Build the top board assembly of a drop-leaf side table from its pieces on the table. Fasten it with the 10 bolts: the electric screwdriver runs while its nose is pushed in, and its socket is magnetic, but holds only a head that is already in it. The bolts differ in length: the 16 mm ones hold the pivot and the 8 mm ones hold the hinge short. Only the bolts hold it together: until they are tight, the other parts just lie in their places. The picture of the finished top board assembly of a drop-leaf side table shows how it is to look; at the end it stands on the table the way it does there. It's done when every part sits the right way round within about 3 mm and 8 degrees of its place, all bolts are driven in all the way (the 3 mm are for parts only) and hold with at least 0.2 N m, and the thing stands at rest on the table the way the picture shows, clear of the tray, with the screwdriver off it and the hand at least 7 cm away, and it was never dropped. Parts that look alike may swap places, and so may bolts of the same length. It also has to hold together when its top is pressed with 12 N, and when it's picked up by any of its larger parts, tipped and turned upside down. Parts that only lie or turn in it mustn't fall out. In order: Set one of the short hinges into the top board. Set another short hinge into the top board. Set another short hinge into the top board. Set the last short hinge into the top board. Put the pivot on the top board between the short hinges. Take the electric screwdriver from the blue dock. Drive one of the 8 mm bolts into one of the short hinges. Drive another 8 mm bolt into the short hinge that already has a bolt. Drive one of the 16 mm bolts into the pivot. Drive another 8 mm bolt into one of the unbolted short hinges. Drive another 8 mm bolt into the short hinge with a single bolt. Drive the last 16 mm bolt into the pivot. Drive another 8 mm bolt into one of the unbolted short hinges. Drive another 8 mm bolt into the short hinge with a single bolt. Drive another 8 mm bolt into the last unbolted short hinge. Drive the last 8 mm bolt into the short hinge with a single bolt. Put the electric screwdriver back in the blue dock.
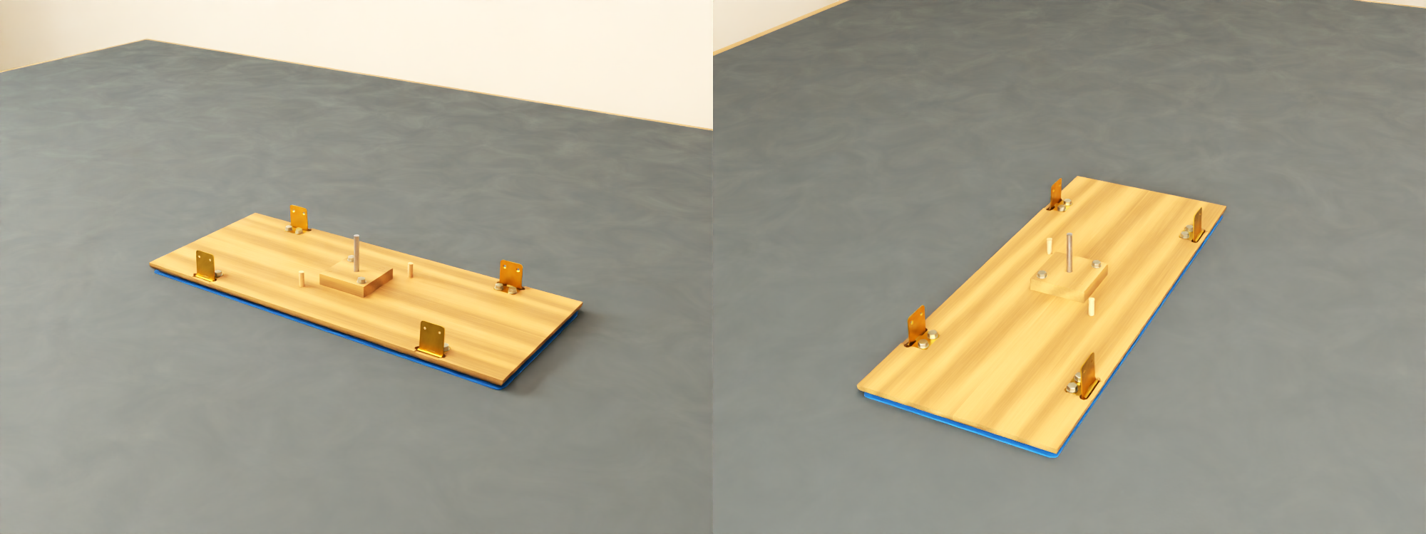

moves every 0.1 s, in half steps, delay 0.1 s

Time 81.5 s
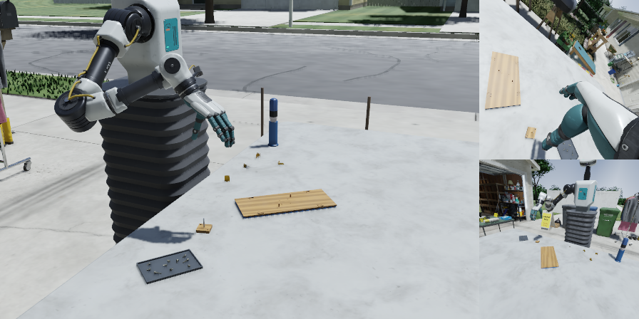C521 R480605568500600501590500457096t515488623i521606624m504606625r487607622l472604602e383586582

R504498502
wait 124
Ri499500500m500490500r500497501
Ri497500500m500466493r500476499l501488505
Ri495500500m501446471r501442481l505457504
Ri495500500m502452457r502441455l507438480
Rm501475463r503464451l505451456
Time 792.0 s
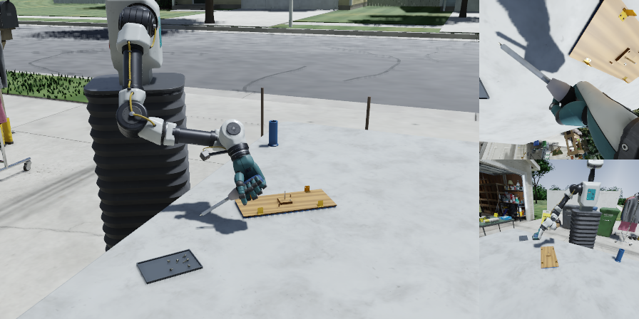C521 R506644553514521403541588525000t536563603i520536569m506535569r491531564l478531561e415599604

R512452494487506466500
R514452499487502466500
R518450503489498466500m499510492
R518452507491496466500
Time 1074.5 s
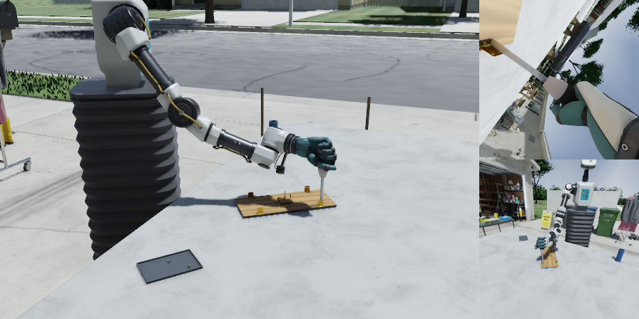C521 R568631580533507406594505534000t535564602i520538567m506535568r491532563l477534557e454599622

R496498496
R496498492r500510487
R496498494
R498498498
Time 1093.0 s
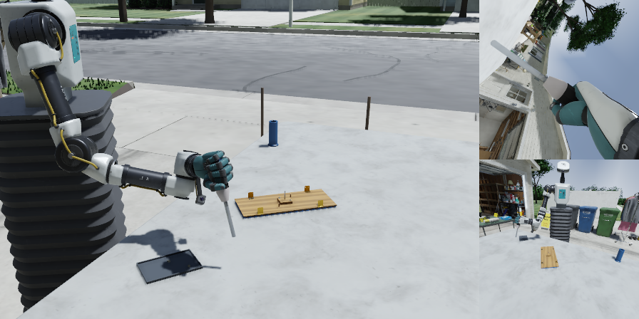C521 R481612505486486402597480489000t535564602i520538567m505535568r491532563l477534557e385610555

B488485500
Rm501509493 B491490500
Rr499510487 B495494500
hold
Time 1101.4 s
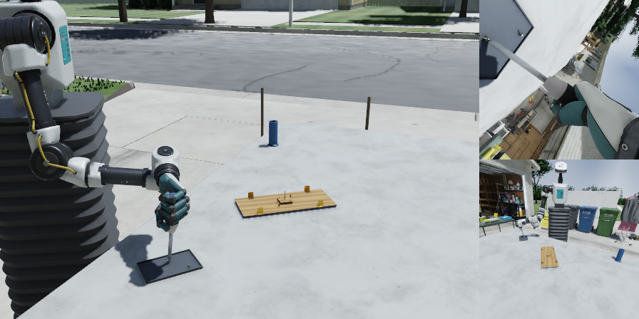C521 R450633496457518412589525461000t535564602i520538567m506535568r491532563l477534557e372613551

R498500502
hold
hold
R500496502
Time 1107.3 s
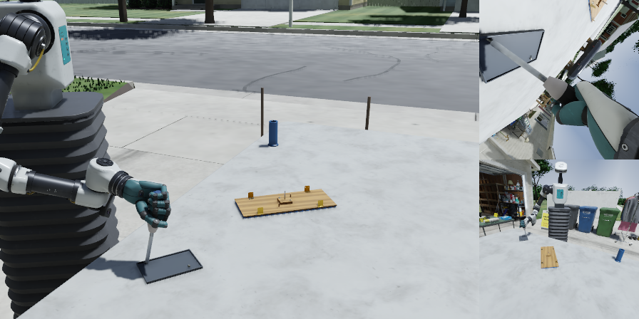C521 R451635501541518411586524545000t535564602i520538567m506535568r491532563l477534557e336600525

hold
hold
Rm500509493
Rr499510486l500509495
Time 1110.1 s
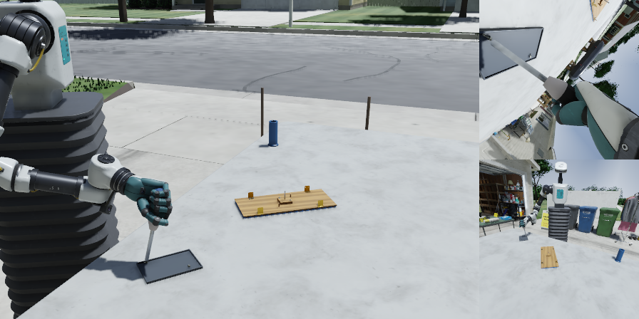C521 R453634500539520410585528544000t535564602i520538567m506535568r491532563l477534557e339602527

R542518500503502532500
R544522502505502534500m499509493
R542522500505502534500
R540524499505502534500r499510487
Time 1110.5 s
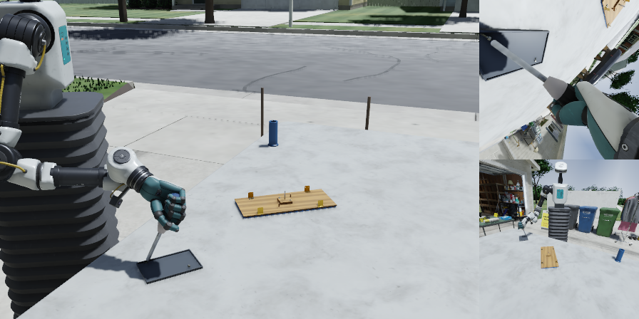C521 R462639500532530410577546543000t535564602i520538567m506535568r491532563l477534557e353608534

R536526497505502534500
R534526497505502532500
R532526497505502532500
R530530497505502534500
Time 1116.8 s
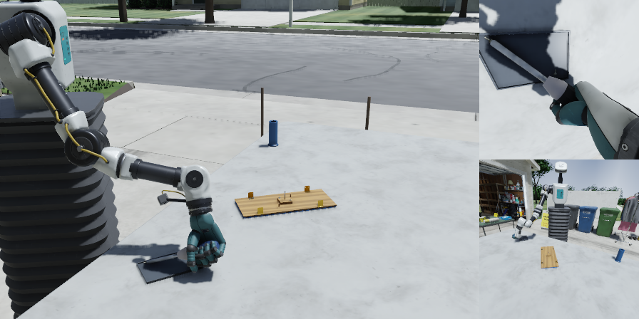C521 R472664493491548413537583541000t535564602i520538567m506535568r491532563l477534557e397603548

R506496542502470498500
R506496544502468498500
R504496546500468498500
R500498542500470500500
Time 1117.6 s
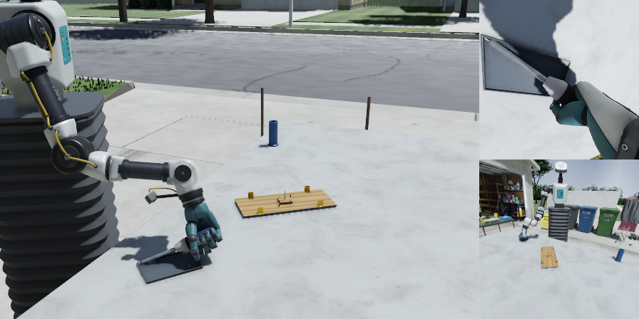C521 R475664507524548416520583552000t535564602i520538567m506535568r491532563l477534557e386609551

R494498500
hold
R498496502
R498494502502500498500i501509492
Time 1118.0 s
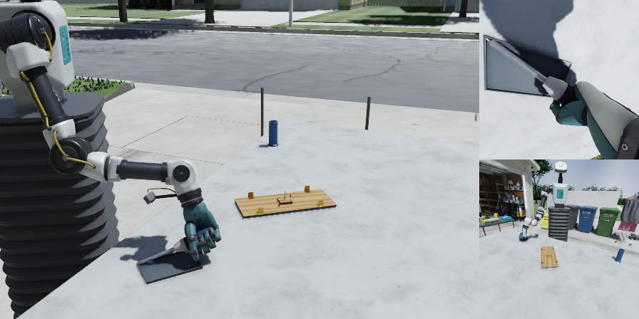C521 R474664507524548416519583553000t535564602i520538567m506535568r491532563l477534557e385609551

R500492504
R502492504
R506490504
R512486502
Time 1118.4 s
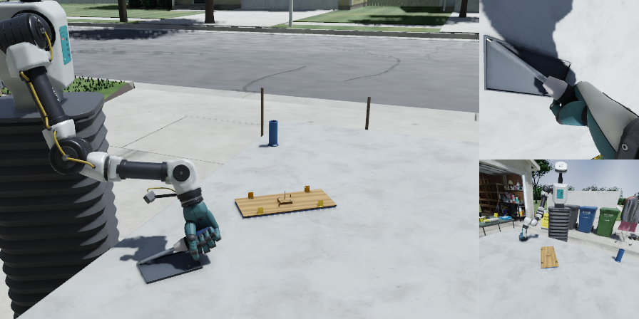C521 R474664507524548416520582553000t535564602i520538567m506535568r491532563l477534557e386609551

R516484501
R516484501
R518486501
R512488500500500500500
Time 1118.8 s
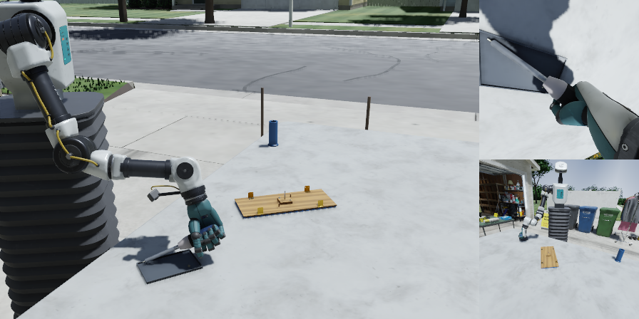C521 R478662507524548416520582553000t535564602i520538567m506535568r491532563l477534557e389608552

R504492502
hold
hold
hold
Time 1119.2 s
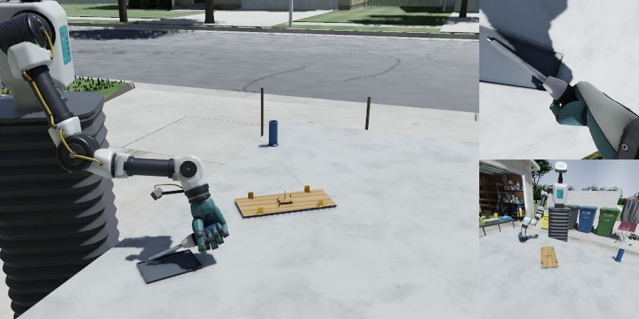C521 R479661507525548416521582553000t535564602i520538567m506535568r491532563l477534557e390607552

hold
hold
hold
Rl500509495
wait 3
Rm499509493
hold
Ri501509491r500510486
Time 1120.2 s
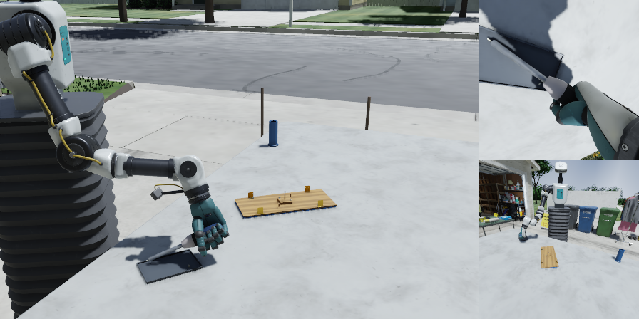C521 R479661507525548416521582553000t535564602i520538567m505535568r491532563l477534557e390607552

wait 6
Rl501509494
hold
Rm500509493
Rr499510487
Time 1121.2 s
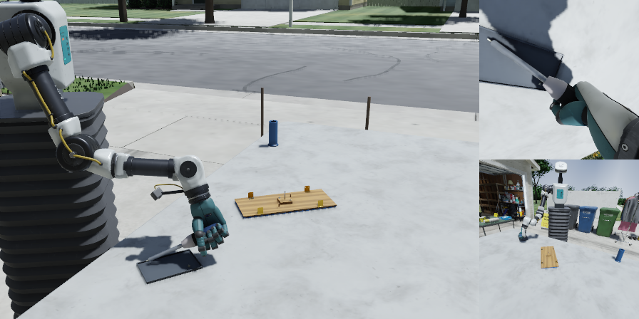C521 R479661507525548416521582553000t535564602i520538567m505535568r491532563l477534557e390607552

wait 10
Rr498510486
hold
hold
hold
Rl501509495
hold
Rr499510487
hold
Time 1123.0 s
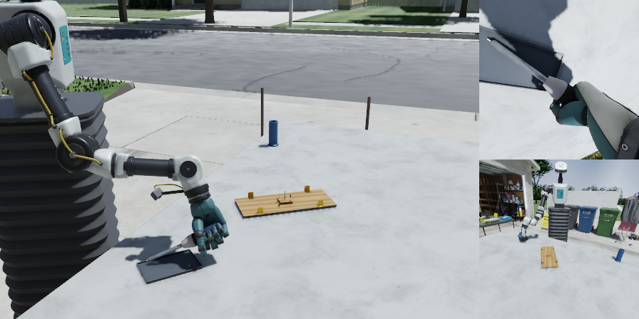C521 R479661507525548416521582553000t535564602i520538567m505535568r490532563l477534557e390607552

Rm500509493
hold
Rr500510486
hold
R500482504l500509495
R502464506
R513452518502500490500
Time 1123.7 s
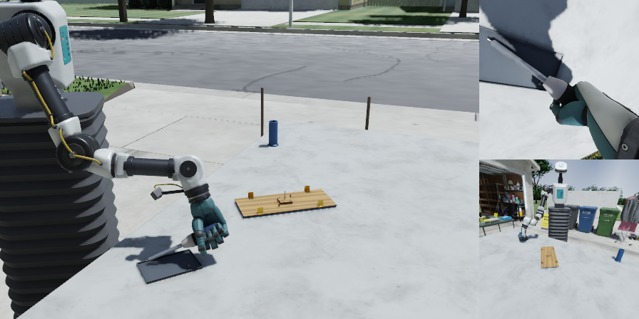C521 R479659507525548416521582553000t535564602i520538567m506535568r491532563l477534557e390607552

R529452535503502476500
R540454551505502468500
R546452558505502464500
R548452560505502462500
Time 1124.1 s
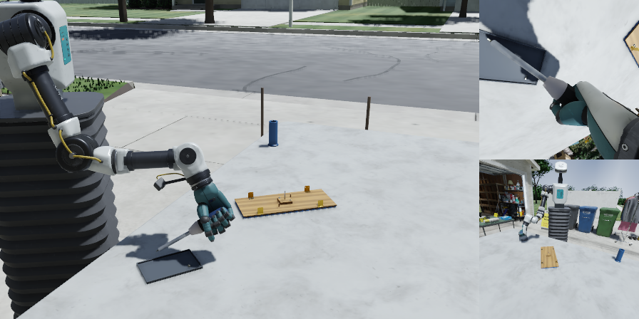C521 R487650515532545416535576554000t535564602i520538567m506535568r491532563l477534557e389609556

R546454560505500462500
R546454558505500460500l501509494
R546452558505500460500r499510487
R546454560505502462500
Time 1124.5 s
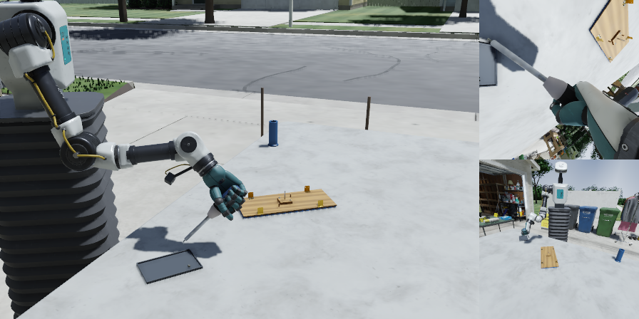C521 R497641527542537417556561556000t535564602i520538567m506535568r491532563l477534557e388610564

R546454560505502462500
R548456558503502460500
R548456558503500460500
R544460556505500464500
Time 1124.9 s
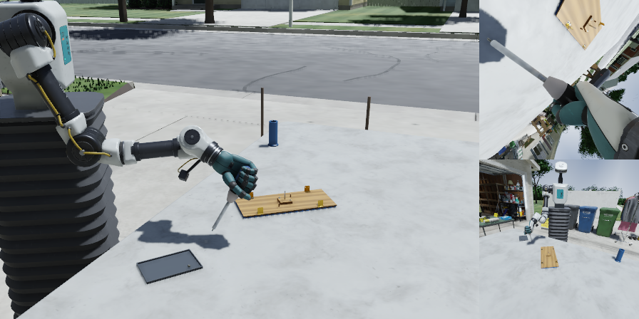C521 R508632539550526417572541556000t535564602i520538567m506535568r491532563l477534557e391609572

R538462547505500468500
R533466539503500472500
R529472533503500476500
R527474531503500478500
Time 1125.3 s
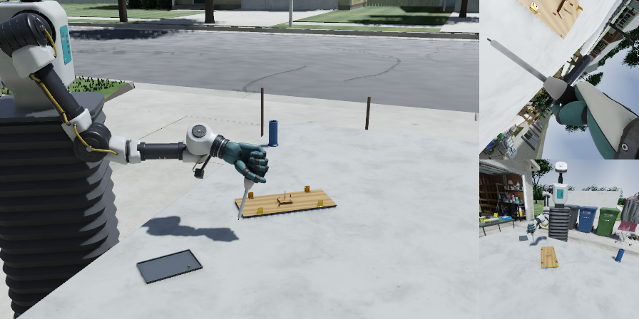C521 R517625548554517418579523557000t535564602i520538567m506535568r491532563l477534557e394607574

R525478531503500480500
R523480531503500482500r498510487
R521478529503500482500
R517480525503498484500
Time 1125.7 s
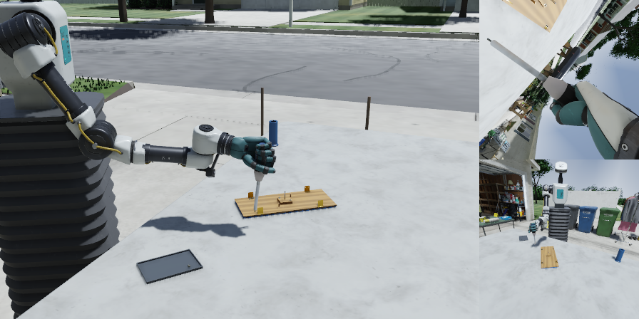C521 R522621554555510417582511556000t535564602i520538567m506535568r490532563l477534557e399605573

R511484516502498488500
R506490510502498494500l500509495
Rm500510494
Rr499510487
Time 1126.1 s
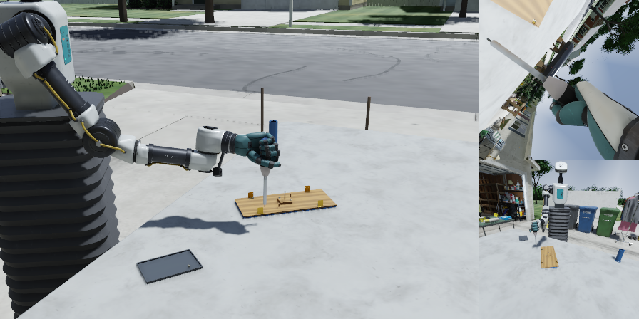C521 R525619557557507418582504557000t535564602i520538567m506535568r490532563l477534557e400604573

hold
hold
hold
B503503500
Rr500510486 B510510500
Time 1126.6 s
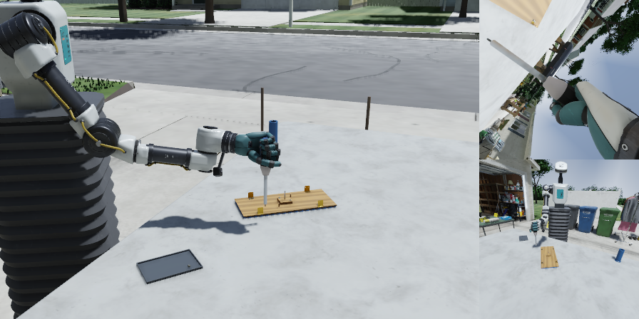C521 R525618557557507418582504557000t535564602i520538567m506536568r490532563l477534557e400604573

B519519500
B527528500
Ri500509491 B534535500
R506500508m500509493 B540540500
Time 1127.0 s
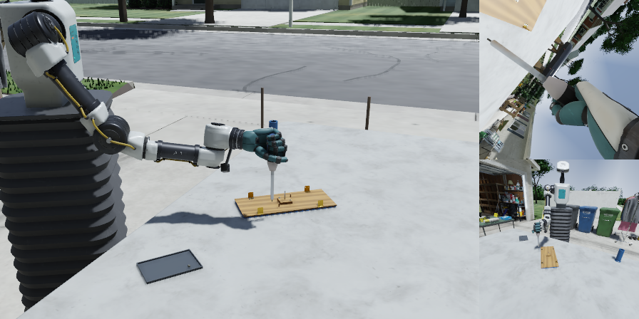C521 R534618569557507418582504557000t535564602i520538567m506536568r491532563l477534557e410604585

B544545500
B545547500
B544545500
Rl501509494 B542542500
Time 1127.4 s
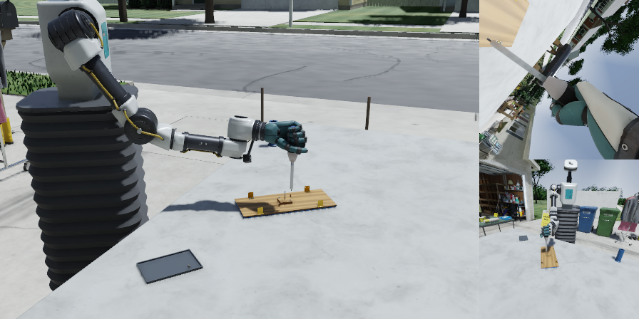C521 R552619590557507418582505557000t535564602i520538567m506535568r491532563l477534557e427604606

Ri501509491r499510487 B537538500
B532533500
B524524500
Rm499510494 B515515500
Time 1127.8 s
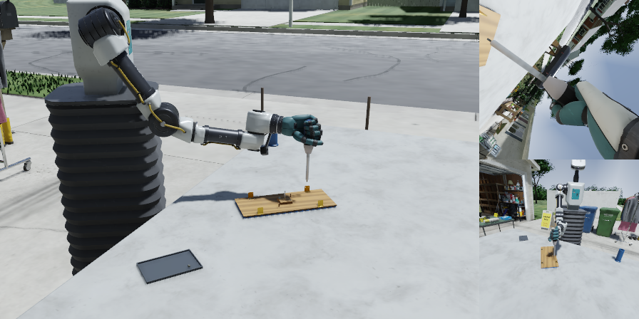C521 R565619606557507418582505557000t535564602i520538567m506535568r491532563l477534556e439604620

B507507500
hold
hold
hold
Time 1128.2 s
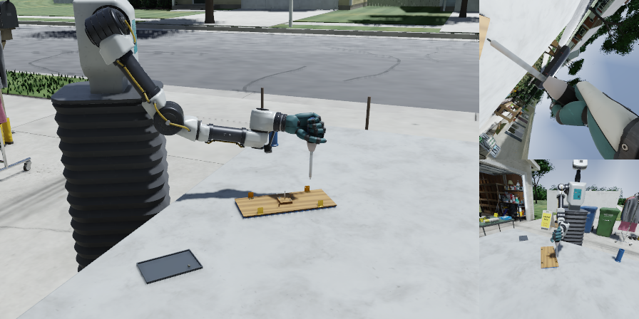C521 R565618606557507418582504557000t535564602i520538567m505535568r491532563l477534556e440604622

Rl500509495
hold
Ri501509492
hold
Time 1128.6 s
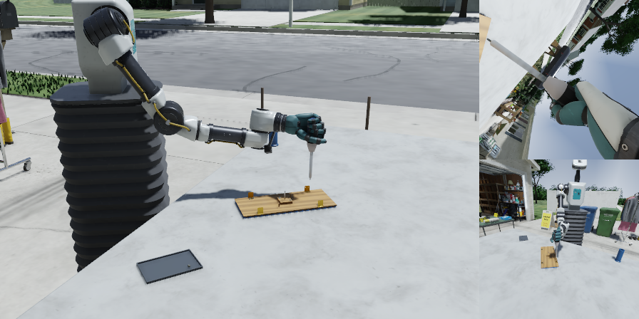C521 R566619607557507418582504557000t535564602i520538567m505536568r491532563l477534557e441604622

hold
hold
Rm500509493
hold
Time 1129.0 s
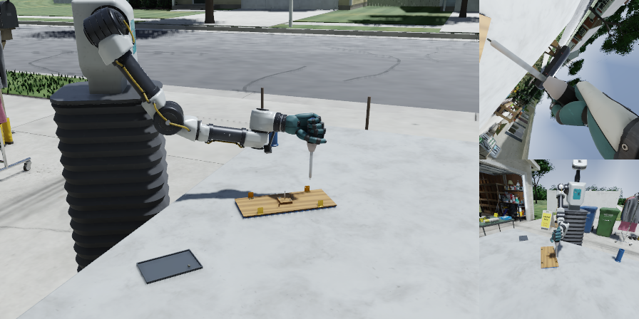C521 R566619607557507418582504557000t535564602i520538567m505535568r491532563l477534557e441604622

Rl501509495
Rr498510487
hold
R496504502
R496514502
R496528500r499510487
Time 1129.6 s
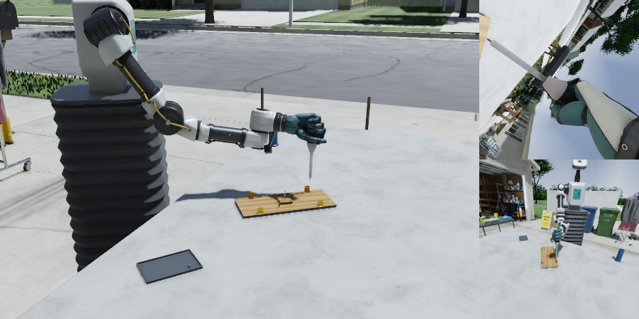C521 R566620607557507418582504557000t535564602i520538567m505535568r490532563l477534557e441604622

R498536498
R498536498
R498528500
R498514502
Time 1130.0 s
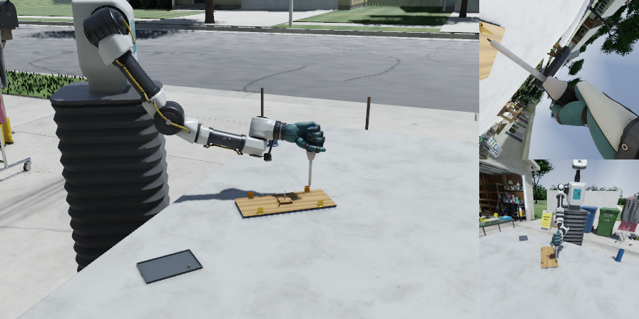C521 R565627606557507418582504557000t535564602i520538567m505535568r490532563l477534557e442603620

R498502502
hold
Rm500509493r500510487
hold
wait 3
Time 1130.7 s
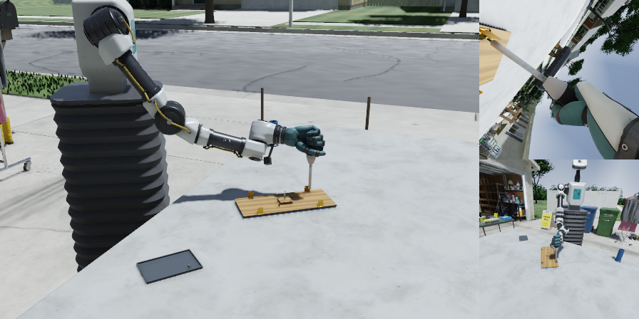C521 R565629606557507418582504557000t535564602i520538567m506536568r490532563l477534557e443603620

hold
Rr499510487
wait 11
Rl500509495
Rm500510494
hold
hold
hold
hold
Rr498510487
hold
Rm500509493
hold
Rr499510487
hold
hold
hold
Rl501509494
R498496502
R498498502500500498500
R498500502r500510487
R498500502
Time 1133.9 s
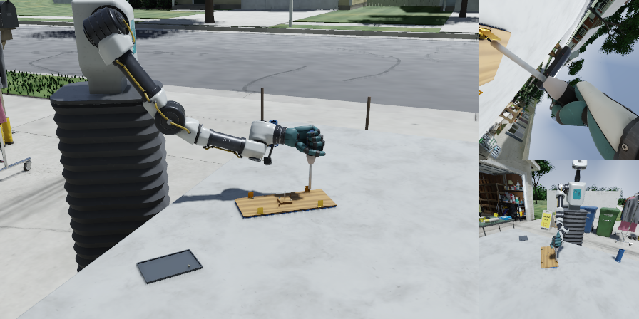C521 R565629606557506418582504557000t535564602i520538567m506535568r491532563l477534556e443603619

R498500502
hold
R498498502
Rr499510487
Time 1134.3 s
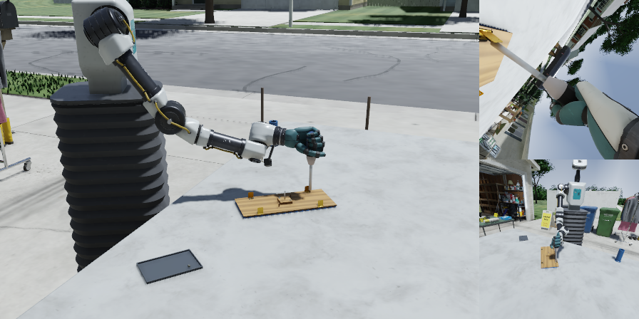C521 R565630606557506418582504557000t535564602i520538567m506535568r491532563l477534556e443603619

R498500502
hold
R498500500l500509495
R498500498
R498498498
R498498498
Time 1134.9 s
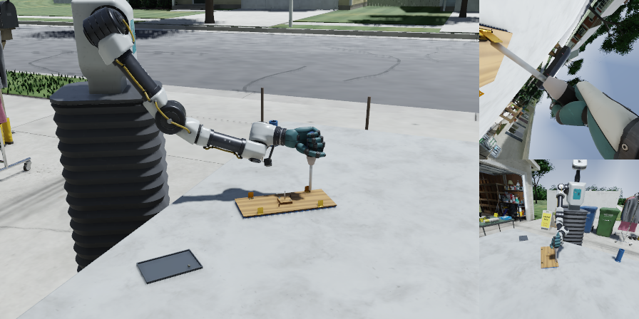C521 R566630606557507418582503557000t535564602i520538567m506535568r491532563l477534557e443603619

R498498502
R498498510
R498496512
Rl501509495
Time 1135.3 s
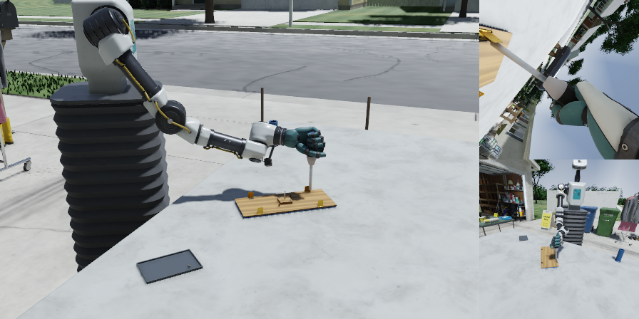C521 R566630606557507418582504557000t535564602i520538567m506535568r491532563l477534557e444602620

R496498504i500509491
R492498498
R490498496
R492496496m499509493
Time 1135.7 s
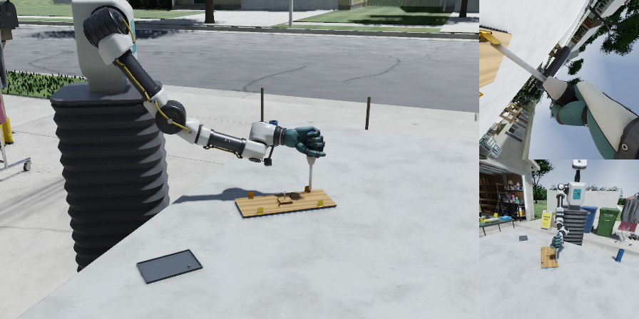C521 R565630606557507418582504557000t535564602i520538567m506535568r491532563l477534557e442603619

R500492500
R506494502
R508496504
R504498502r499510487
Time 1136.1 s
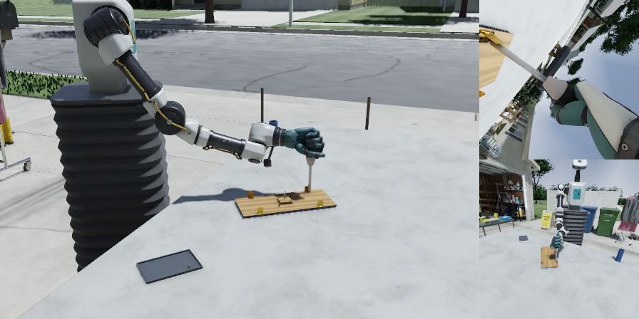C521 R566631606557506418582504557000t535564602i520538567m505535568r491532563l477534557e444602619

R498496502i501509492
R492496504
R490498506
Rm500510494
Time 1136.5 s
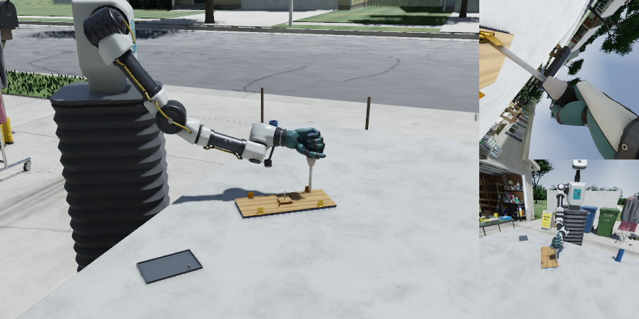C521 R565631607557506418582504557000t535564602i520538567m505535568r491532563l477534557e443603619

R496498502
R500498500
R500500498
R500500500
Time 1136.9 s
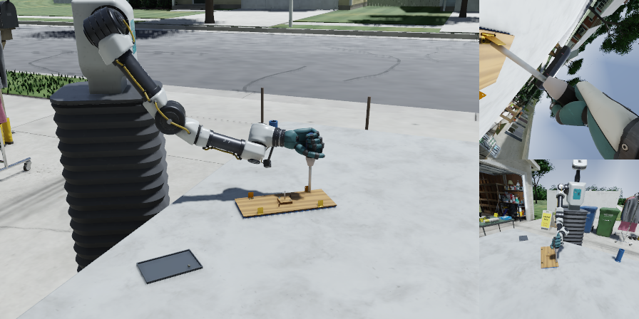C521 R565631607557506418582503557000t535564602i520538567m505536568r491532563l477534557e443603619

hold
hold
hold
Rm501509493
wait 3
Ri501509492m500509493
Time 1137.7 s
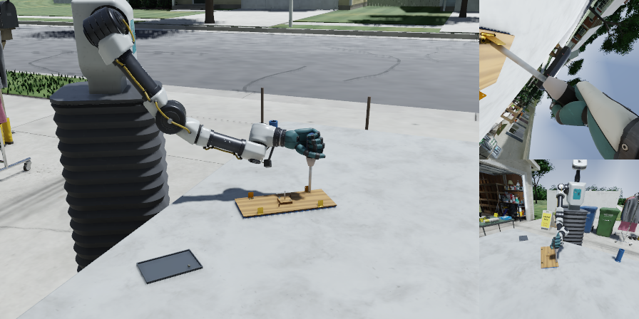C521 R565631606557507418582504557000t535564602i520538567m506536568r491532563l477534557e444602619

hold
R496502502
R496504502
R496504502m499509493
R498504502
hold
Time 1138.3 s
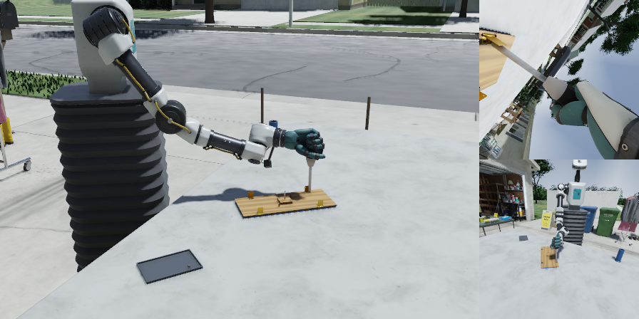C521 R565632606557507418582504557000t535564602i520538567m505535568r491532563l477534557e444602619

hold
R496502502
R494502502
hold
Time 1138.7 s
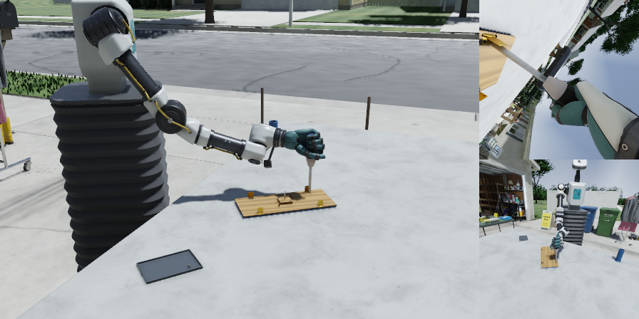C521 R565632606557507418582504557000t535564602i520538567m505535568r491532563l477534557e444602619

R494504502
R496504500m500509493
hold
R498502502
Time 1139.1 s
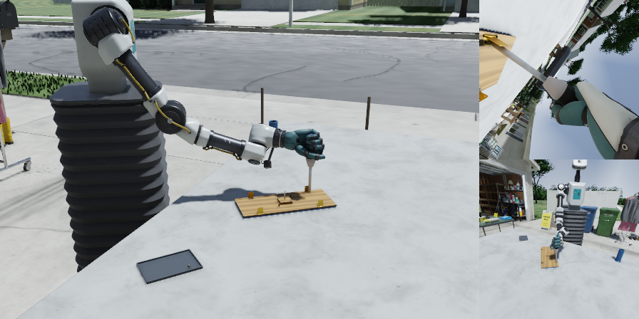C521 R565632606557507418582503557000t535564602i520538567m505535568r491532563l477534557e444602619

hold
hold
hold
hold
